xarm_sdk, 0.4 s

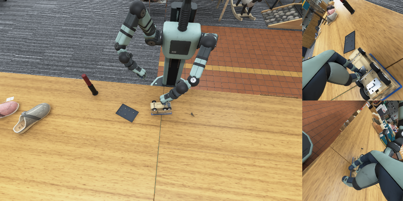R 381 -254 174, 0 0 -100, 18 98 0, 10, tips 13 24 104, 13 56 105, 5 37 62, -9 34 55. L 539 -76 123, -2 6 -100, -22 97 6, 0, tips 13 -31 104, 14 -45 106, 5 -37 54, -8 -36 48. Base. Camera 1012 -102 983, -48 -7 -87, -12 99 -1
right.set_servo_cartesian([381.5, -254.2, 173.6, 180.0, 0.0, 169.8])
right.set_gripper_position(103)
right.move_thumb(12.6, 23.9, 103.9)
right.move_index(13.1, 55.7, 104.9)
right.move_middle(5.4, 36.7, 62.2)
right.move_ring(-8.6, 33.6, 55.5)
left.set_servo_cartesian([538.9, -75.9, 123.3, 176.5, -0.2, -167.5])
left.set_gripper_position(0)
left.move_thumb(12.8, -31.3, 104.2)
left.move_index(13.6, -45.0, 105.9)
left.move_middle(5.5, -37.0, 54.5)
left.move_ring(-8.2, -35.7, 47.8)
base.move(0.0, 0.0, 0.0)

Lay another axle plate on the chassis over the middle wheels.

right.set_servo_cartesian([381.3, -253.6, 173.8, 180.0, 0.0, 169.8])
right.set_gripper_position(102)
right.move_thumb(12.5, 24.0, 103.9)
right.move_index(12.9, 55.6, 104.9)
right.move_middle(5.4, 36.1, 62.1)
right.move_ring(-8.6, 33.6, 54.7)
left.set_servo_cartesian([539.9, -78.9, 110.5, 176.5, -0.3, -167.0])
left.move_thumb(14.6, -39.2, 101.6)
left.move_index(15.6, -36.5, 103.4)
left.move_middle(5.5, -37.0, 54.9)
left.move_ring(-8.1, -34.9, 48.5)
